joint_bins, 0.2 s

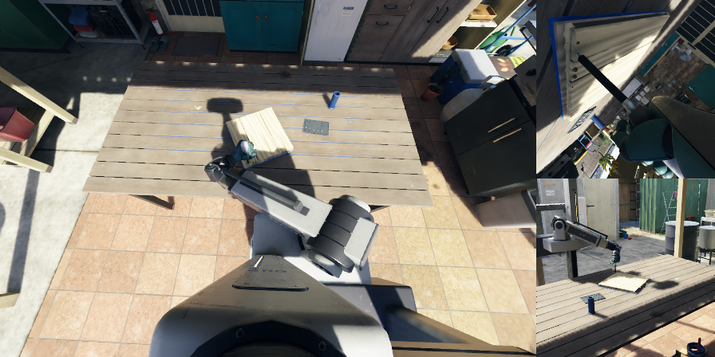R joints -58 64 52 -76 -96 21, 440 231 144, 17 -98 -6, 96 18 -20, 0, tips 35 65 102, 18 32 74, 5 29 74, -8 26 68, -20 27 70. Torso joints 690. Base. Camera 9 174 883, 36 1 -93, 3 -100 0

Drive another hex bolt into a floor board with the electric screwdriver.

128 128 128 128 128 128 0 128 128 128 128 128 128 128 128 128 128 129 128 128 128 128 128 128 128 128
